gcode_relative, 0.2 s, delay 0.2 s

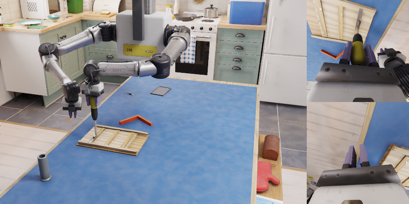R 477 -252 81, -24 -17 -96, -41 91 -6, 13. L 562 -77 207, 4 0 -100, 3 -100 0, 32. Base. Camera 1893 640 877, -87 -27 -41, -30 96 0

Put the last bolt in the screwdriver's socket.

T2 G91 G1 X0.0 Y0.0 Z0.0 A0.0 B0.0 C0.0 S0.0
